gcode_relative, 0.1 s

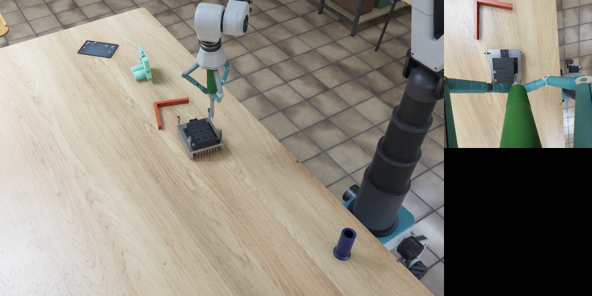R 502 -383 191, -5 -2 -100, -74 67 2, 20, tips 0 -18 165, 14 7 165, -14 7 165. Base. Camera 1102 575 1141, -38 -58 -72, -84 54 1

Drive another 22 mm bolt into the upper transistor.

G91 G1 X0.1 Y0.6 Z-2.5 A0.0 B0.0 C0.0 S4.9
